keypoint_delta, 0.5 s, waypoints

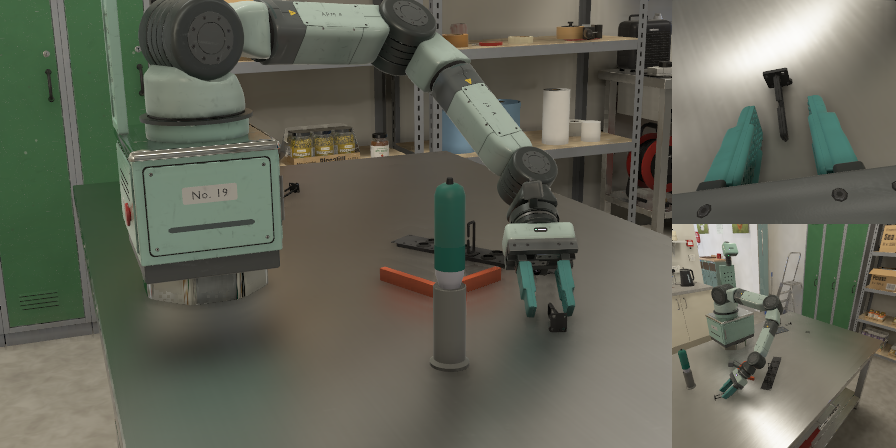R 275 428 1138, -1 61 -79, -100 0 1, 40. Camera 449, -1 26 97, 100 3 0

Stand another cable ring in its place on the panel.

R500499499461503502540503501
